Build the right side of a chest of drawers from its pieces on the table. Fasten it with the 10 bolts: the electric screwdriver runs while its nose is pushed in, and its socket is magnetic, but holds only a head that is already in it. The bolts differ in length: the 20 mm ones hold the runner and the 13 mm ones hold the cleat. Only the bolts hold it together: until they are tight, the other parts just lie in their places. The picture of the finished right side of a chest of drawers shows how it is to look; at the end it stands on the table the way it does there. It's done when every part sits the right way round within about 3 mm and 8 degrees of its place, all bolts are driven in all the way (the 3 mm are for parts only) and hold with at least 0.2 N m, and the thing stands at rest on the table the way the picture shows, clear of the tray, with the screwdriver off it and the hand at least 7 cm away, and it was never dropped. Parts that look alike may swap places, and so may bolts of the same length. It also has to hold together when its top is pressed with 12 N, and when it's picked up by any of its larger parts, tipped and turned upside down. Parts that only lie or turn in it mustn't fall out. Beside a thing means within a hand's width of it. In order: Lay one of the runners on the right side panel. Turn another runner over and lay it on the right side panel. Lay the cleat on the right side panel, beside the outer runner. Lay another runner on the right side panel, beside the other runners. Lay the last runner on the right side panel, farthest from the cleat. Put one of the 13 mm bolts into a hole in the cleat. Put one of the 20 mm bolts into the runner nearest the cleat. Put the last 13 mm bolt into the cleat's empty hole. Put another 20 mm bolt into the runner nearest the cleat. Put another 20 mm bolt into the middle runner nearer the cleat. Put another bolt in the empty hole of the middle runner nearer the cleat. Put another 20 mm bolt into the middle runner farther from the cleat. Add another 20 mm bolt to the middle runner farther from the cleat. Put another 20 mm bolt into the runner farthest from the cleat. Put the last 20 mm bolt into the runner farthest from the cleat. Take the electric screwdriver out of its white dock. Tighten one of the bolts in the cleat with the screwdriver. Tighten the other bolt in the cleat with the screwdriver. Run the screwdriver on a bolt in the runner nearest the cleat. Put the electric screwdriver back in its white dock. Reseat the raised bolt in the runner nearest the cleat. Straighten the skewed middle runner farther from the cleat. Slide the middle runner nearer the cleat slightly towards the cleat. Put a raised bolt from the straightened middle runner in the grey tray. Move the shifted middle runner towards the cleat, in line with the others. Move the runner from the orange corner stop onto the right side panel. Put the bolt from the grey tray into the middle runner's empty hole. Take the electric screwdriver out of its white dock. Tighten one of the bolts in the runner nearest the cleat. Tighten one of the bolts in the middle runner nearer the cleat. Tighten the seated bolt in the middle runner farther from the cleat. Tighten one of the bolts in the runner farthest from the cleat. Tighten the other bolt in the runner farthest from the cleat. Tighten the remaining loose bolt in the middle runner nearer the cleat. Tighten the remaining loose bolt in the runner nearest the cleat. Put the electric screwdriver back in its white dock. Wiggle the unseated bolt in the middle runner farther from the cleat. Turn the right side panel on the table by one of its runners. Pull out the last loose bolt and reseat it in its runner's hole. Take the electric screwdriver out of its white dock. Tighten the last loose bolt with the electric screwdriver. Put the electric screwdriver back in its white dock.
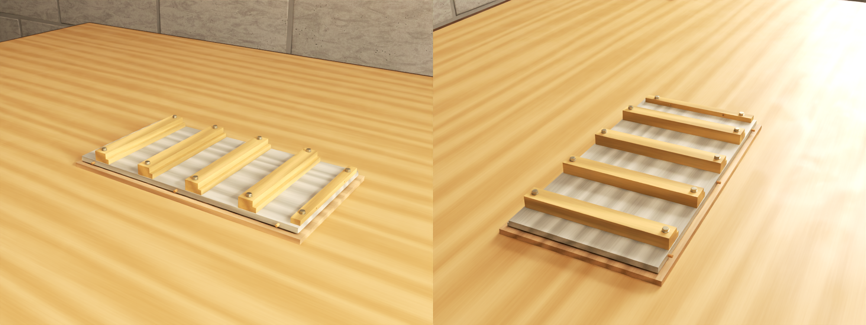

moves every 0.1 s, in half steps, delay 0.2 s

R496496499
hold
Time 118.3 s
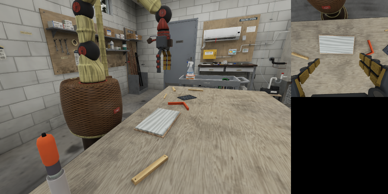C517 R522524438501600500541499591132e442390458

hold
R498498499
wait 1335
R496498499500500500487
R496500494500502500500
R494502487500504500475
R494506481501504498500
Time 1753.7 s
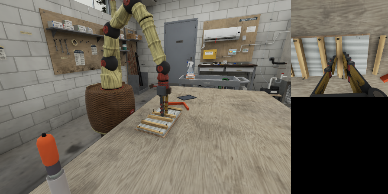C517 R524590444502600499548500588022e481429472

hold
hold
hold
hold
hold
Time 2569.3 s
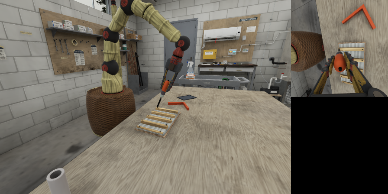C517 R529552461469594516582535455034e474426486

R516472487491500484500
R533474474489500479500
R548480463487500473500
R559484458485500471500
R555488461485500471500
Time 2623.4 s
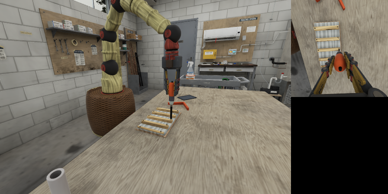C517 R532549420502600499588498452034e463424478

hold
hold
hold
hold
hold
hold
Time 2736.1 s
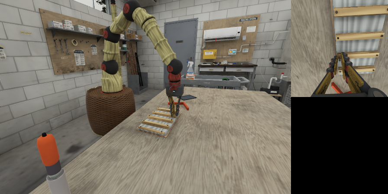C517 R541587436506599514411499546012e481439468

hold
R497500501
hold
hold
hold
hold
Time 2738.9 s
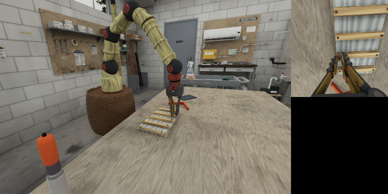C517 R541587436506599514411499546012e481439468

hold
hold
hold
hold
hold
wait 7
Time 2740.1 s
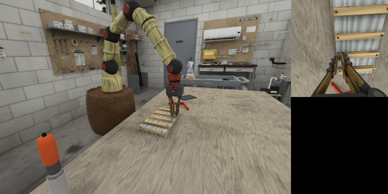C517 R541587436506599514411499546012e481439468

hold
hold
hold
hold
hold
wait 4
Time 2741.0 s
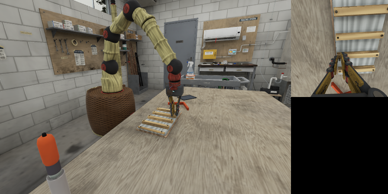C517 R541587436506599514411499546012e481439468

hold
hold
hold
hold
hold
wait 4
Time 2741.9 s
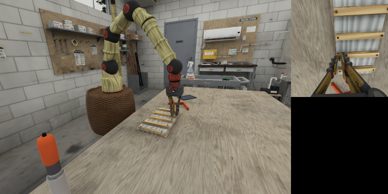C517 R541587436506599514411499546012e481439468

hold
hold
hold
hold
hold
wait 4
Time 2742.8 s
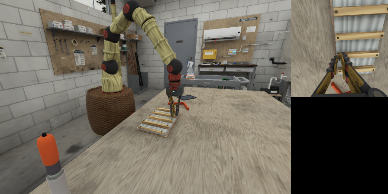C517 R541587436506599514411499546012e481439468

hold
hold
hold
hold
hold
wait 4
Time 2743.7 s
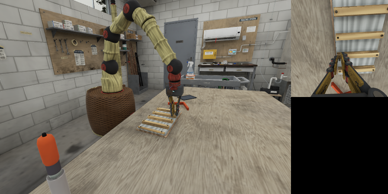C517 R541587436506599514411499546012e481439468

hold
R497500501500500500488
hold
hold
hold
hold
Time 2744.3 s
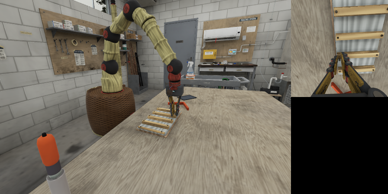C517 R540587436506599514411499546011e481439468

hold
hold
hold
hold
hold
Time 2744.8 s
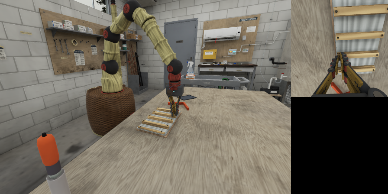C517 R541587436506599514411499546006e481439468

hold
hold
hold
hold
hold
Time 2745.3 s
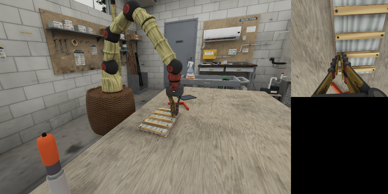C517 R541587436506599514411499546006e481439468

hold
hold
hold
hold
hold
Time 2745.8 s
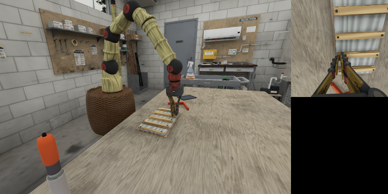C517 R541587436506599514411499546006e481439468

hold
hold
hold
hold
hold
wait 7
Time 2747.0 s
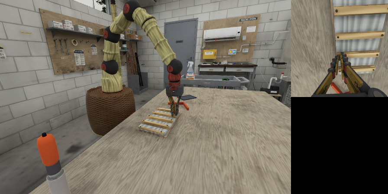C517 R541587436506599514411499546006e481439468

hold
R500498500501500498500
hold
hold
hold
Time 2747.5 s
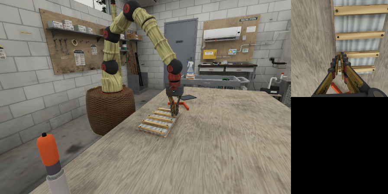C517 R541587436506599513411499546006e481439469

hold
hold
hold
hold
hold
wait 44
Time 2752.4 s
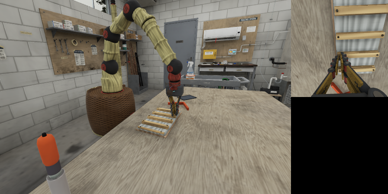C517 R541587436506599513411499546006e481439468

hold
hold
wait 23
R497498501500500500514
R497498501500500500505
hold
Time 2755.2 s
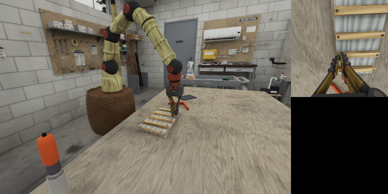C517 R541587436506599513411499546006e481439468

hold
hold
R497500501
hold
hold
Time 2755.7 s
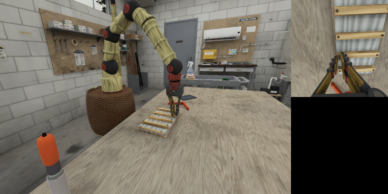C517 R541587436506599513411499546011e481439469

R497498501
hold
R498496499
R496496499
hold
R496496499
hold
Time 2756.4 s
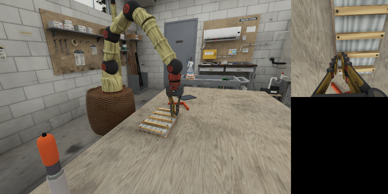C517 R540587436506599514411499546011e481439468

hold
hold
hold
hold
hold
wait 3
